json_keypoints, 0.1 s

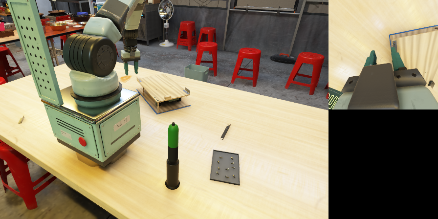R 455 220 125, 3 8 -100, 84 -54 -2, 44. Camera -430 -567 579, 72 46 -51, 54 -84 -1
{"arm": {"points": [451.7, 210.6, 244.9, 427.8, 237.2, 125.9, 481.7, 202.2, 124.7]}}

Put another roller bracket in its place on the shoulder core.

{"arm": {"points": [414.4, 228.4, 258.8, 394.8, 268.0, 142.7, 448.5, 232.9, 139.4]}}
